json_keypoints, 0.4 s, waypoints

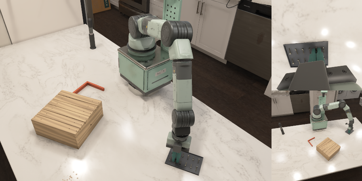R 226 498 17, 10 7 -99, 57 -82 0, 6. Camera 762 914 913, -48 -62 -62, -79 61 0
{"arm": {"points": [213.9, 490.2, 135.7, 218.2, 509.1, 16.6, 233.2, 487.6, 16.6]}}

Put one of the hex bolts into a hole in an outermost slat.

{"arm": {"points": [218.8, 488.0, 141.9, 223.3, 504.4, 22.6, 234.8, 487.6, 22.5]}}
